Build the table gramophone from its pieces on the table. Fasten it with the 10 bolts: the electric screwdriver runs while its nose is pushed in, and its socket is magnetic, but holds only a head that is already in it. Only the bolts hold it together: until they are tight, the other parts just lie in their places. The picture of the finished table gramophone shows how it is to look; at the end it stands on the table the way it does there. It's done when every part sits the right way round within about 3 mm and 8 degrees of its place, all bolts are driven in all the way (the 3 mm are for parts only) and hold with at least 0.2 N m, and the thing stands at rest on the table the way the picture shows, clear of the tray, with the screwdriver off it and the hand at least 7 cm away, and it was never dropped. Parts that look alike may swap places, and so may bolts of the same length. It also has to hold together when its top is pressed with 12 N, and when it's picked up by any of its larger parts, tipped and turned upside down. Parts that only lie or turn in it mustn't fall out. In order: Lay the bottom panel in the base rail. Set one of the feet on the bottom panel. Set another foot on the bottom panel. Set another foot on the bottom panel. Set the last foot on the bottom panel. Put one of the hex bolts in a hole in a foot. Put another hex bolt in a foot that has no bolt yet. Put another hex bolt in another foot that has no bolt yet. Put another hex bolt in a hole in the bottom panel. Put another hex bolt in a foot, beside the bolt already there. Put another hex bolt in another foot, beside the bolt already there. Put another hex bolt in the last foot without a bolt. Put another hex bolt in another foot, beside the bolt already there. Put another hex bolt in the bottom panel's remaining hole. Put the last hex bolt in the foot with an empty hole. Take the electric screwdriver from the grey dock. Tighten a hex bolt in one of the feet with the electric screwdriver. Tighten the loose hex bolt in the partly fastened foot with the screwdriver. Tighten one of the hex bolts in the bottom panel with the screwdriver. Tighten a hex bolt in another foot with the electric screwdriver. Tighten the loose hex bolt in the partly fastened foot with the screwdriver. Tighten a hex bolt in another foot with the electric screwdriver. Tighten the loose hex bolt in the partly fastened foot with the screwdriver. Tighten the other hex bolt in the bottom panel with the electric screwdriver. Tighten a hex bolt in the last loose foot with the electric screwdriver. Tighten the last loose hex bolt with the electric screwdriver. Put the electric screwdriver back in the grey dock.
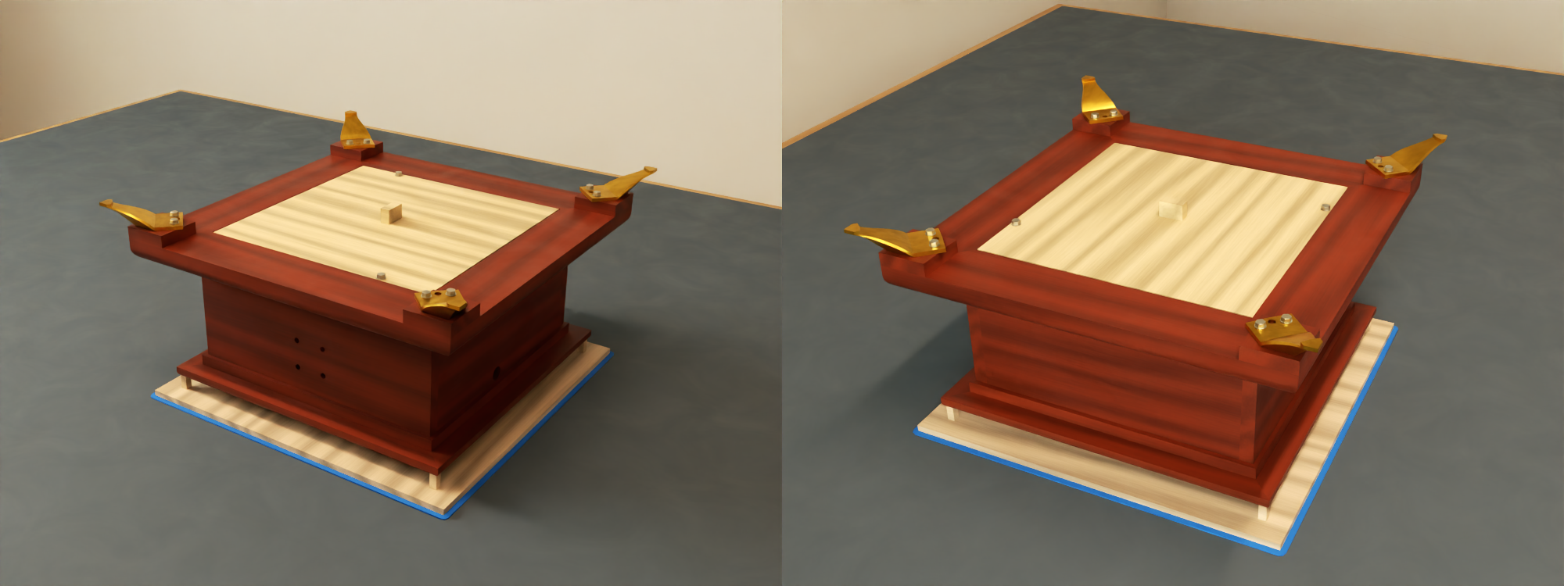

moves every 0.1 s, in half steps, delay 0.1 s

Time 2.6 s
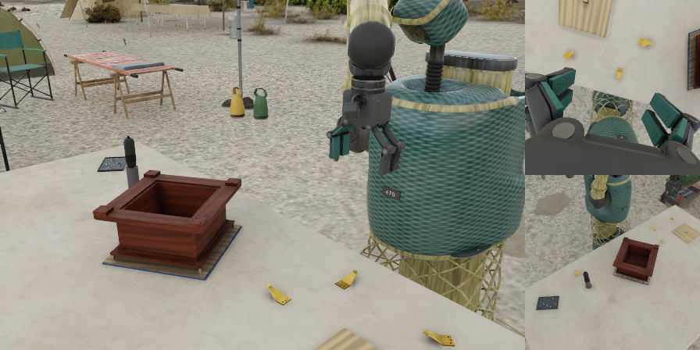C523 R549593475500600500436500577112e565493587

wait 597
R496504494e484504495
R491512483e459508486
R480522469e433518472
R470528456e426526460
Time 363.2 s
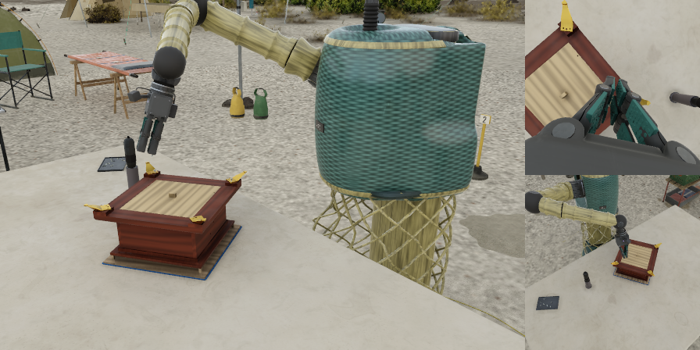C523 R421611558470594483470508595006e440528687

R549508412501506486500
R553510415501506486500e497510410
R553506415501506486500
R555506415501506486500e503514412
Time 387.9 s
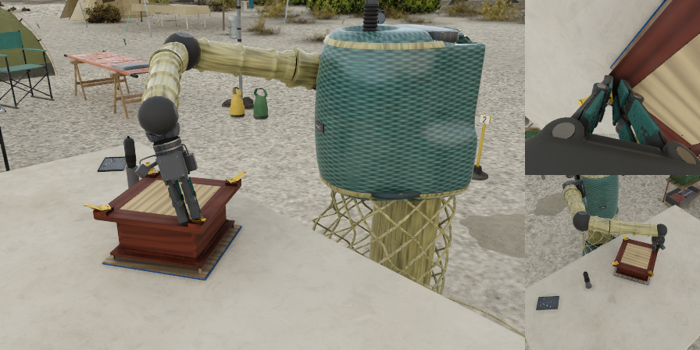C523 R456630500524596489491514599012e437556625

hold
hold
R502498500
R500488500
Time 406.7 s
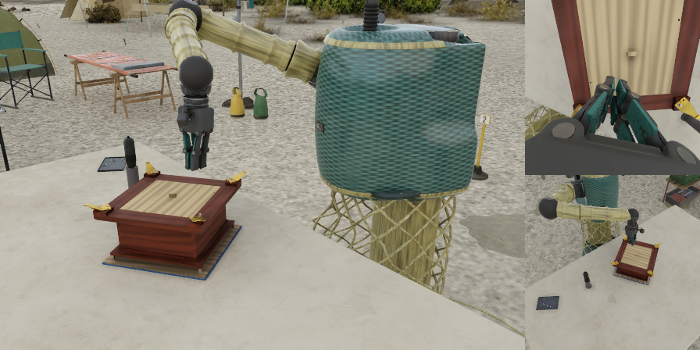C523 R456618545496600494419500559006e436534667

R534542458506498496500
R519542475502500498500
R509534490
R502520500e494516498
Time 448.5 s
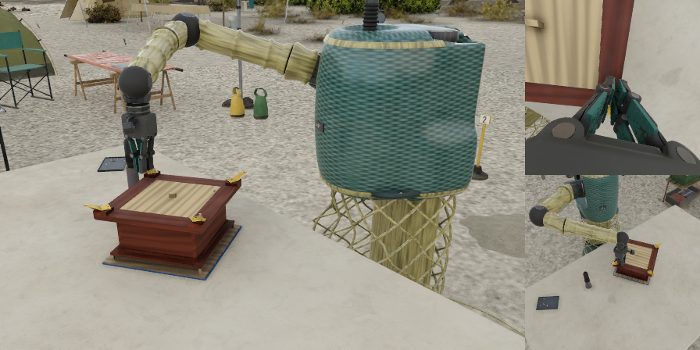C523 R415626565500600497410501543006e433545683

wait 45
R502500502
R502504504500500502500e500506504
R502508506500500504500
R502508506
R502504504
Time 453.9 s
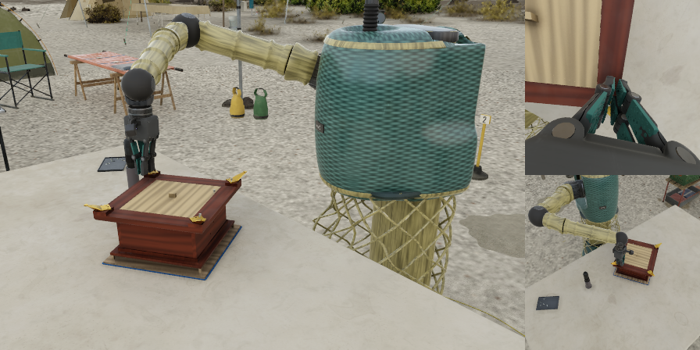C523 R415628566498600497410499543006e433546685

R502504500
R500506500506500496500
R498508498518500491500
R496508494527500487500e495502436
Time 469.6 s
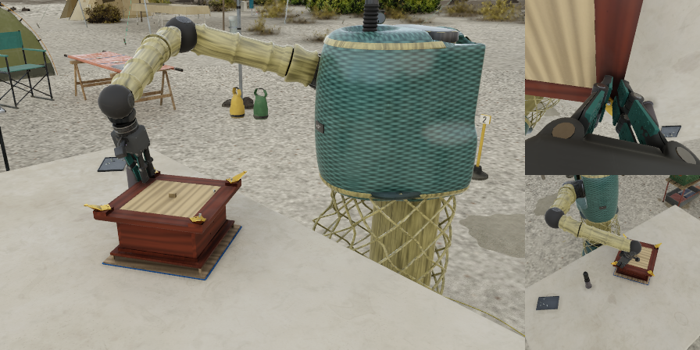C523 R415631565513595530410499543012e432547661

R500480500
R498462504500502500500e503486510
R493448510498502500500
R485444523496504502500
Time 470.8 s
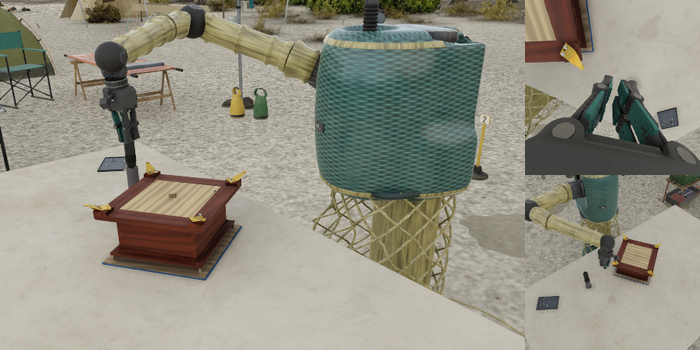C523 R398611594506599509419500558012e437540697

R449490587485516511500e525516599
R451490586485514511500
R452496584485514513500e531520590
R454502584487514513500
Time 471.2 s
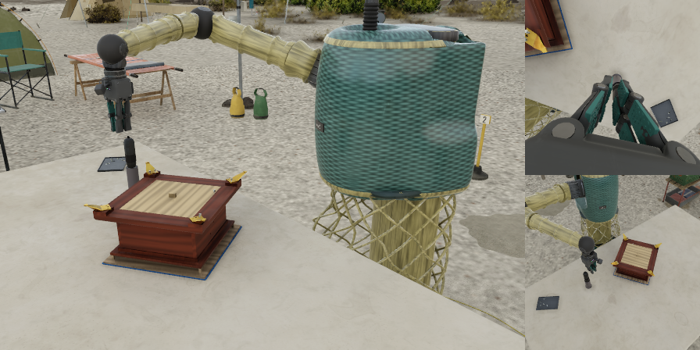C523 R387610613498600497426500567012e443543719

R456506584487514513500e534526584
R456516584487514513500
R454530582487514513500
R454538578487514513500e532540568
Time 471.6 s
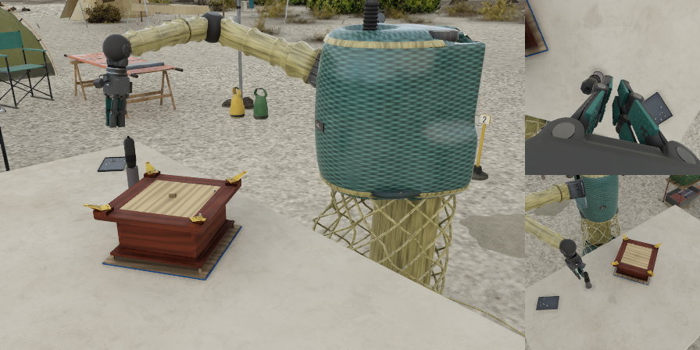C523 R377613632487598488433500574012e450548736

R458546576489514513500
R460552574489514513500
R460554572489512513500e531542552
R460556570491512516500
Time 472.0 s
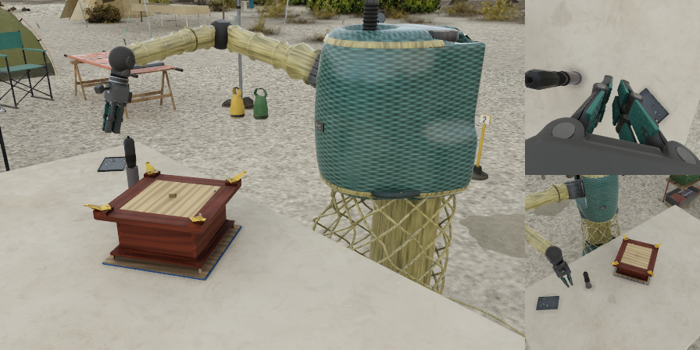C523 R368623649476595482441501581012e457556750

R460560572491512516500
R460558570491512514500
R460556570491514514500e526538535
R458558570491514516500
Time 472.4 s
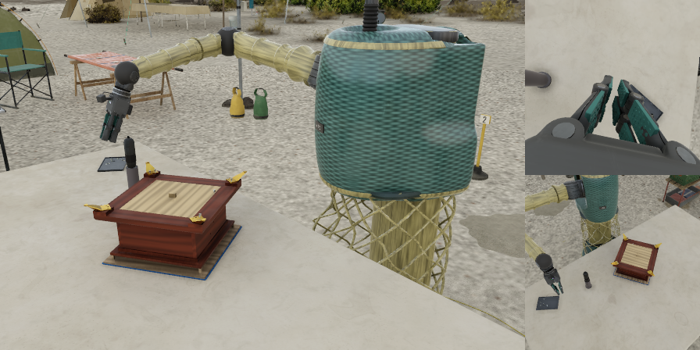C523 R359636664465591478449501586012e464564759

R458558572493512516500
R460558570493512516500
R463554564493512516500
R467552556493510514500e513530517
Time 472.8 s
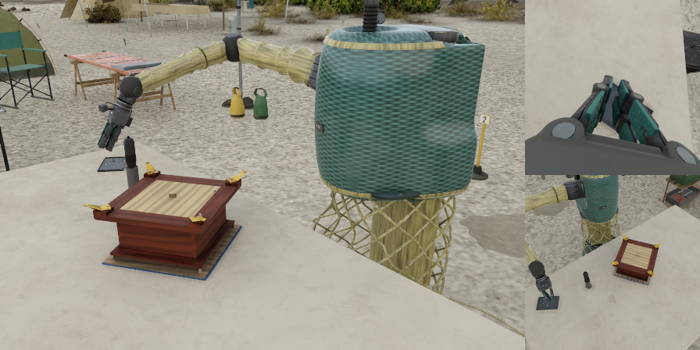C523 R351648680453585477457500590012e469571765

R472546545495508512500
R480542533498508508500
R491534516
R496520504500502504500
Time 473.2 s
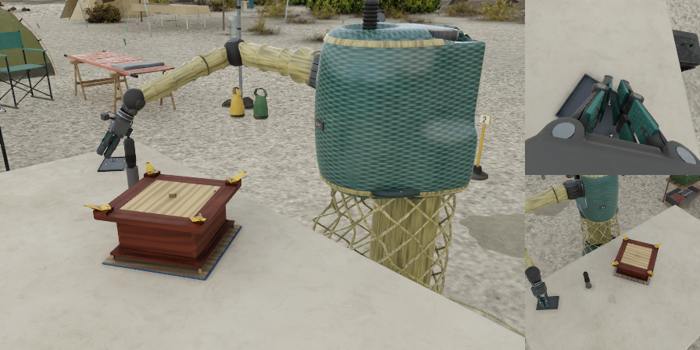C523 R345659689447582478462501593012e471576767

hold
hold
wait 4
R500500500
hold
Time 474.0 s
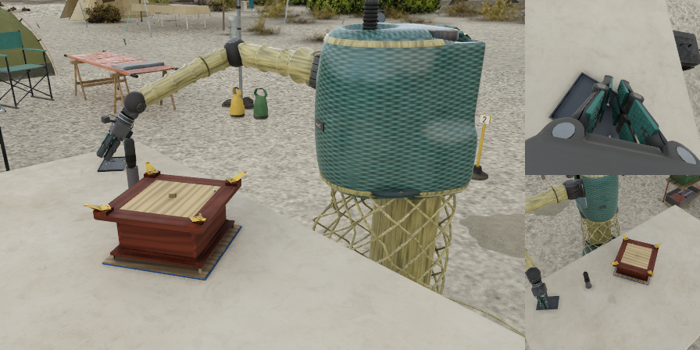C523 R345660690445581478463500593012e471577767

hold
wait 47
R502500500498500506500
R504502500491498518500
R508504502487498527500
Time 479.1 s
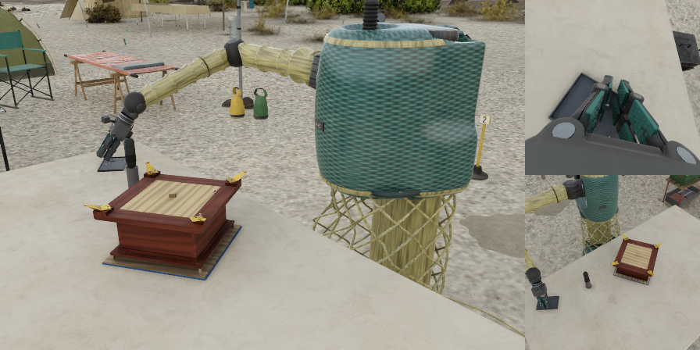C523 R345661690444580477463500593012e471577768

R508504502486498531500
R508504502486498531500
R508506500486498529500
R508506502489498523500
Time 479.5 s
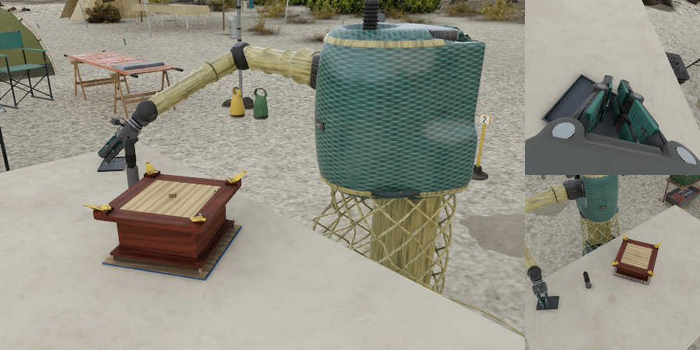C523 R346662690429564470461500592012e478582773

R506508500493498512500
R502508500
R498504498
R498502498
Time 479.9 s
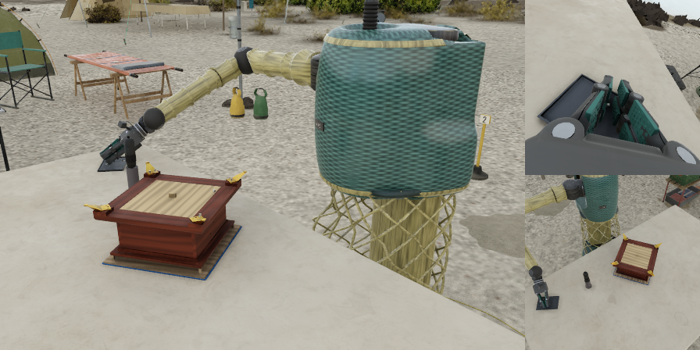C523 R347664691423555466460501592012e481586776

hold
R500502498
R500502498500500500488
hold
hold
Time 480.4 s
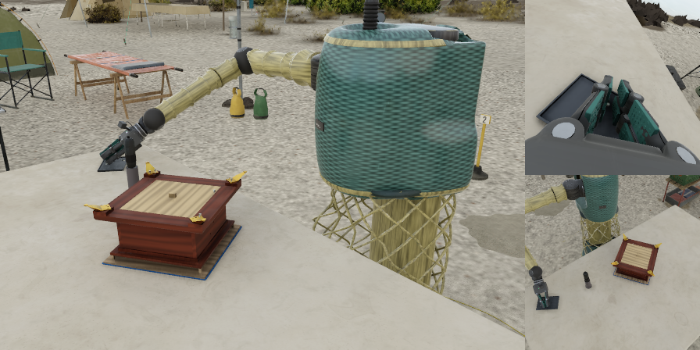C523 R347664691423555466460501592012e481586776

hold
hold
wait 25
R500492498500500500500
R502478496
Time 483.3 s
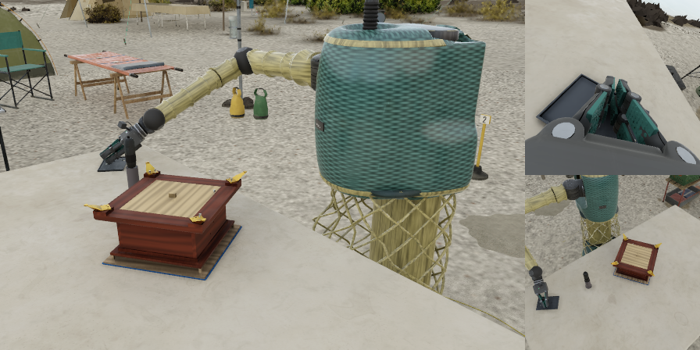C523 R347664691423555466460501592006e481586775

R505462490
R511452483502502498500
R518444471502502496500
R526438459502502494500
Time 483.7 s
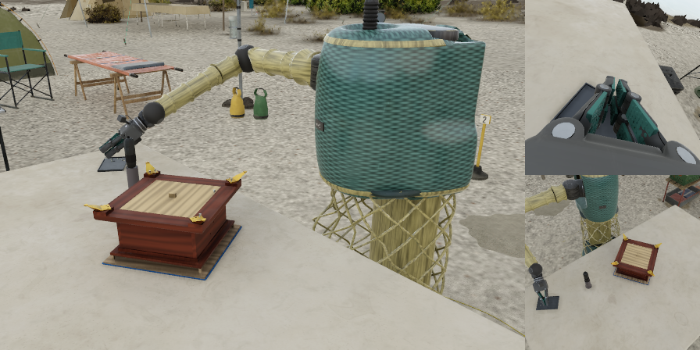C523 R348656688423555467461501592006e482584776

R533434448502502492500
R537428436505502490500e492484494
R538424428505502490500
R540424426505504490500
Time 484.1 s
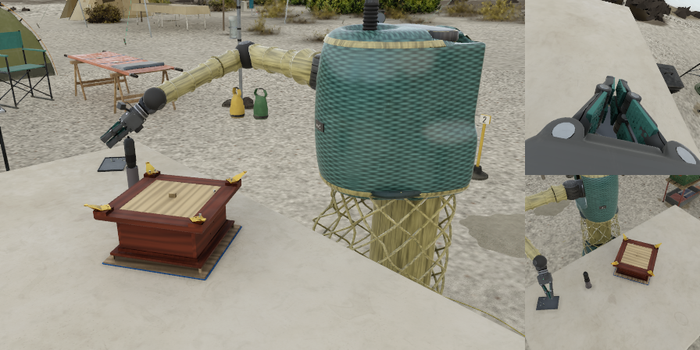C523 R355641676426560470463501593006e482580776

R540424426505504490500
R538428426505502490500
R538430426505502490500
R538428426505504490500
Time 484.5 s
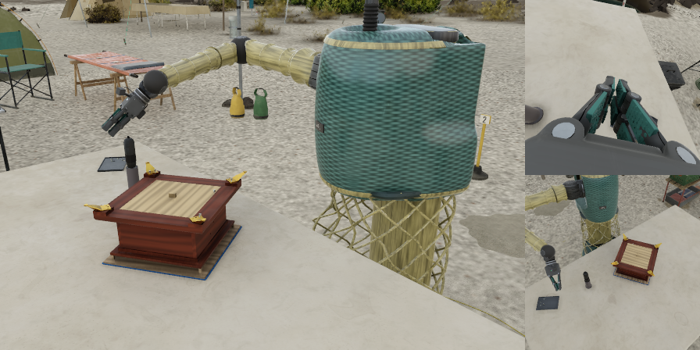C523 R363625661430566473465501594006e477574772

R540430424505504488500e460468462
R542436420505504488500
R547452414505504488500
R549464408505504488500
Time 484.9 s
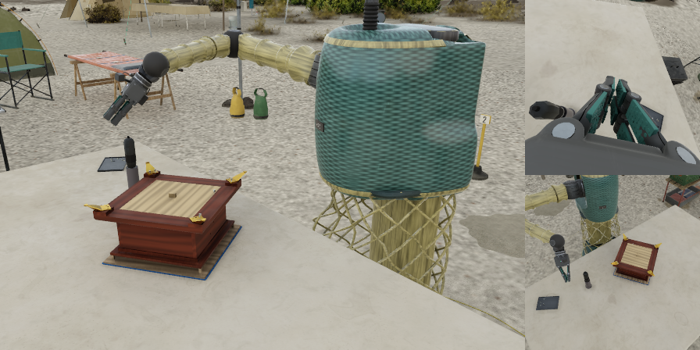C523 R372612645435572477468501595006e469567764

R551476407505504488500
R553488407503504486500e450470429
R553498409503504486500
R555500407505504486500e448474419
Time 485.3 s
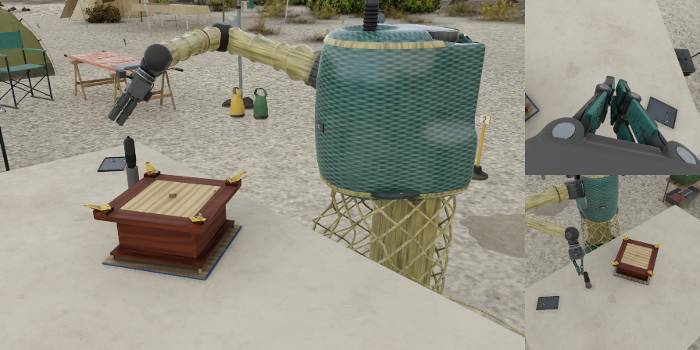C523 R383608625441579481471501596006e458559751

R555500405505504486500
R555506403505504486500e453474409
R553506407505504488500
R553504409503504488500e461480408
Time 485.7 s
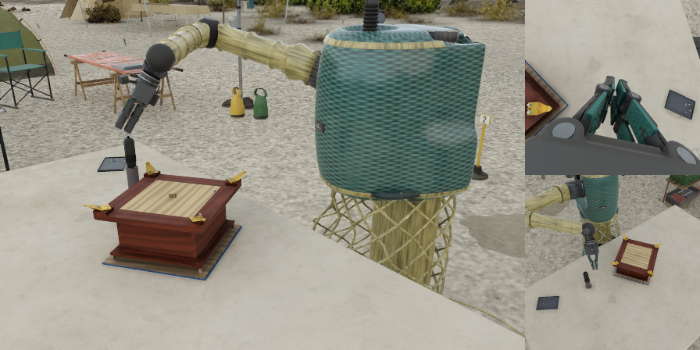C523 R394608604449585486474501597006e447553733

R553502409503504486500
R551504409503504486500e467484404
R551506407503504486500
R553508405503506486500e473490396
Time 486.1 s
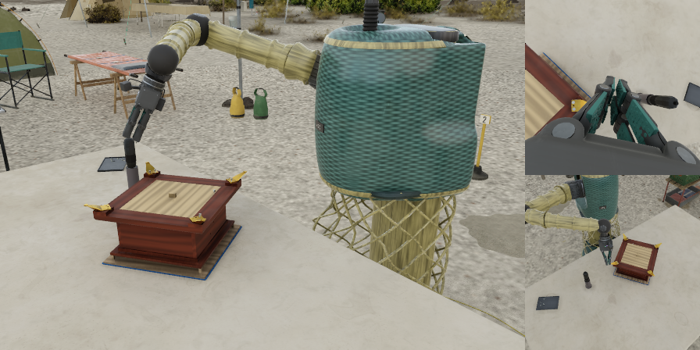C523 R405609585457590489478501597006e439548713

R553506405503504486500
R551508407503504486500e481498399
R549508408503504488500
R551510407503504488500e489504399
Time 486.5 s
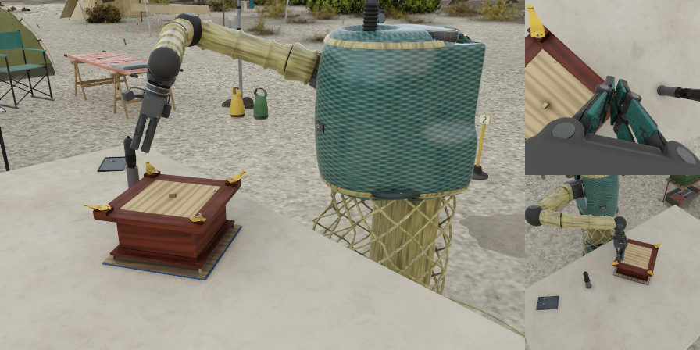C523 R416611564466594493481501598006e433546690

R551508407501504486500
R551508407501504486500e497510402
R551506409501504488500
R553508411503504488500e503510402
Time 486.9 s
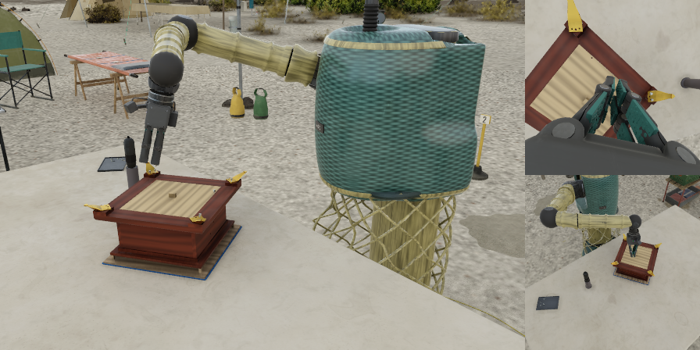C523 R426613544476597495485501599006e432547668

R553506411501504486500
R551508409501504486500e511518404
R549508410501504488500e515520405
R551508411501504488500e519520409
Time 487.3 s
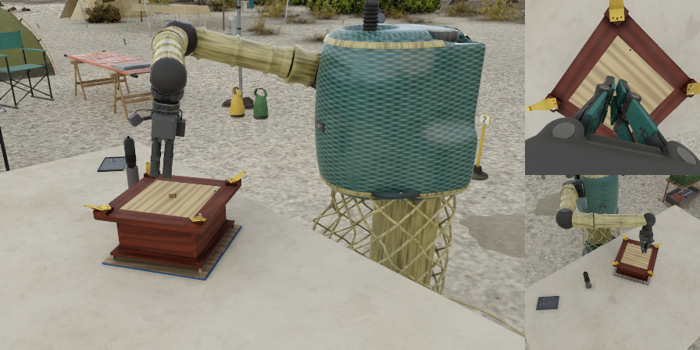C523 R437615524486599498488500599006e433549647

R553510413501504488500
R552518417501504488500e523526413
R544524428501504488500
R533536442498504492500
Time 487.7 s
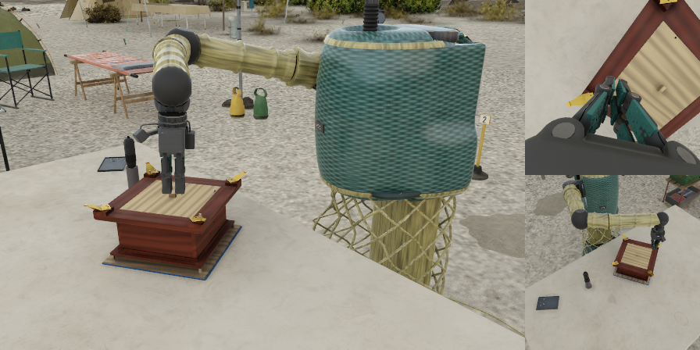C523 R448617505495600500491500600006e437553627

R520538463498502496500e510530464
R511536485
R504526496
hold
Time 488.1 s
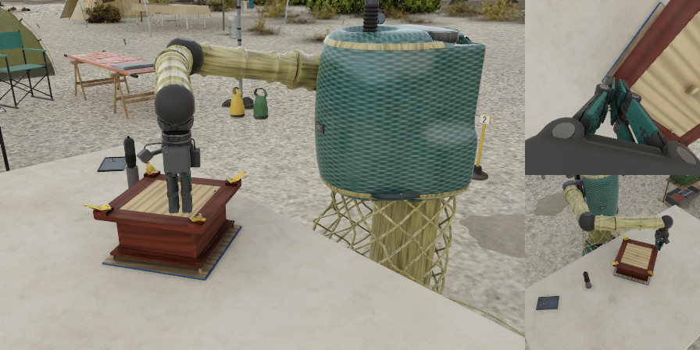C523 R452625498498600499492500600006e440559618

hold
hold
hold
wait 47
R502502500502500500500
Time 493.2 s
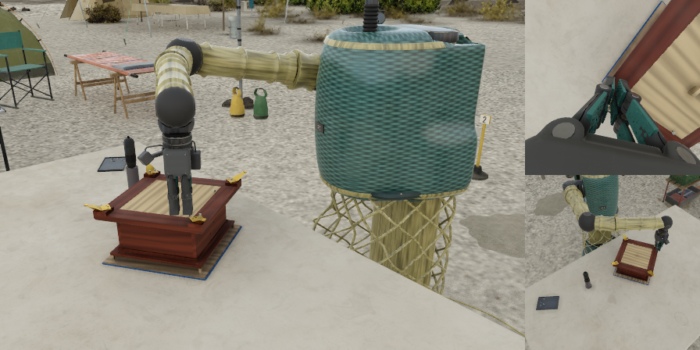C523 R452626498498600499492501600006e440560618

R506506500502502502500
R508506500502502502500
R508504500
R504502500
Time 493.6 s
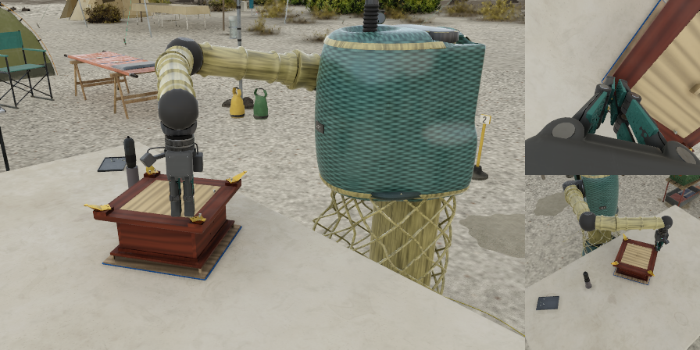C523 R453627498497600500493499600006e440559617

R502504500
R500504500
hold
R500502500
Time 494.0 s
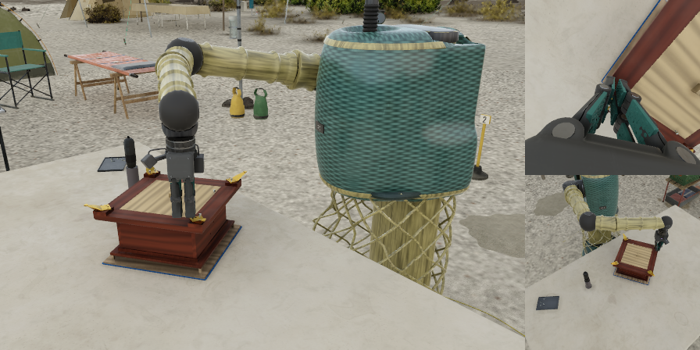C523 R453628498497600500493499600006e440559617

hold
R500504500501500490500e496520500
R498506498503500476500
R494508498504500468500
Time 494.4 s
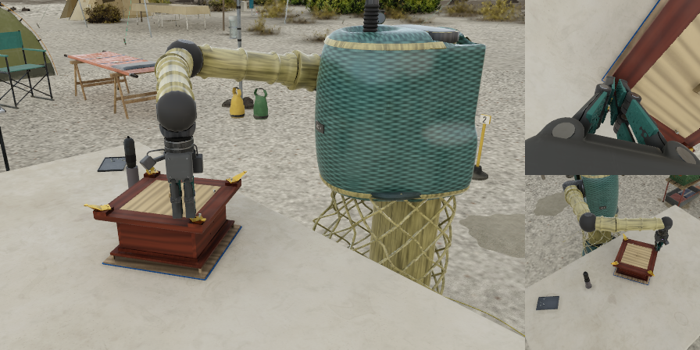C523 R453628498502600501493499600006e440561617

R492508498502500468500e492550502
R494510500502500470500
R494510500502500470500
R496508498501500478500
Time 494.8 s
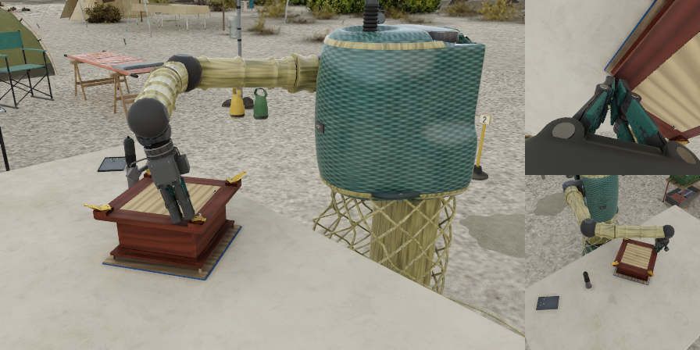C523 R452630498526596503493499600006e438571616

hold
R500502500
hold
hold
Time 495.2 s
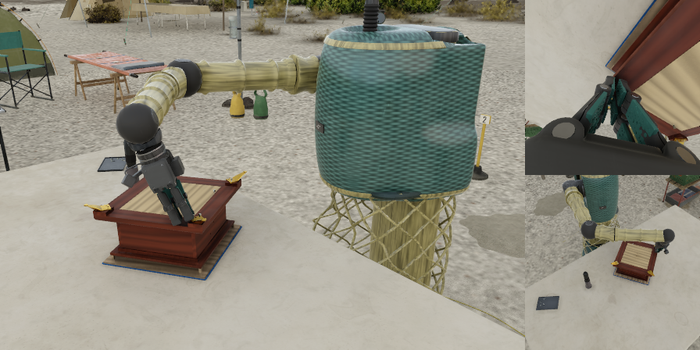C523 R452631498533595503492499600006e438575616

hold
hold
hold
hold
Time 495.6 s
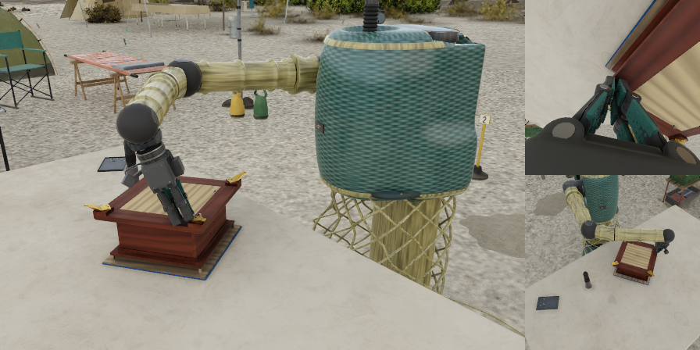C523 R452631498533595503493499600006e438575616

hold
hold
hold
hold
hold
